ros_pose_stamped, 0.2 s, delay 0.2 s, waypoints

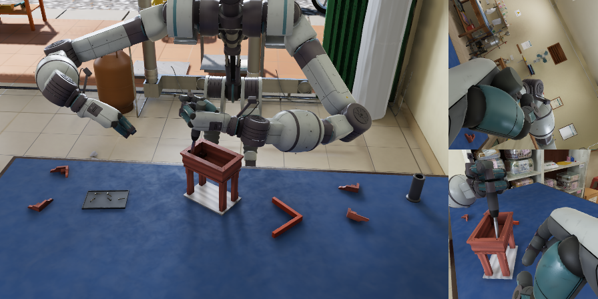R 585 -305 1012, -39 47 -79, 69 72 8, 2, tips 24 42 133, 27 75 135, 9 54 93. L 562 -125 1120, -65 -73 22, -75 66 -1, 0, tips 48 -77 128, 30 -51 81, 8 -50 81. Base. Camera 1868 103 1803, -83 -6 -55, -7 100 0
right_pose: {position: {x: 0.5846, y: -0.3054, z: 1.0116}, orientation: {x: -0.343, y: -0.883, z: -0.154, w: 0.282}}
right_gripper: {position: 0.0020}
right_thumb: {thumb_x: 0.0244, thumb_y: 0.0421, thumb_z: 0.1327}
right_index: {index_x: 0.0266, index_y: 0.0748, index_z: 0.1352}
right_middle: {middle_x: 0.0088, middle_y: 0.0541, middle_z: 0.0928}
left_pose: {position: {x: 0.5624, y: -0.1249, z: 1.1200}, orientation: {x: 0.253, y: -0.572, z: 0.322, w: 0.710}}
left_gripper: {position: 0.0000}
left_thumb: {thumb_x: 0.0475, thumb_y: -0.0769, thumb_z: 0.1276}
left_index: {index_x: 0.0299, index_y: -0.0515, index_z: 0.0808}
left_middle: {middle_x: 0.0076, middle_y: -0.0503, middle_z: 0.0807}
base: {forward: 0.0000, left: 0.0000, turn_left: 0.000}

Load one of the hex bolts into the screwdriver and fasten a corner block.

right_pose: {position: {x: 0.5846, y: -0.3053, z: 1.0118}, orientation: {x: -0.342, y: -0.883, z: -0.151, w: 0.284}}
right_gripper: {position: 0.0022}
right_thumb: {thumb_x: 0.0245, thumb_y: 0.0428, thumb_z: 0.1327}
right_index: {index_x: 0.0266, index_y: 0.0739, index_z: 0.1351}
right_middle: {middle_x: 0.0088, middle_y: 0.0543, middle_z: 0.0922}
left_pose: {position: {x: 0.5626, y: -0.1249, z: 1.1214}, orientation: {x: 0.256, y: -0.578, z: 0.320, w: 0.706}}
left_thumb: {thumb_x: 0.0464, thumb_y: -0.0794, thumb_z: 0.1261}
left_index: {index_x: 0.0300, index_y: -0.0584, index_z: 0.0718}
left_middle: {middle_x: 0.0068, middle_y: -0.0563, middle_z: 0.0718}
base: {forward: 0.0002, left: -0.0002, turn_left: 0.000}
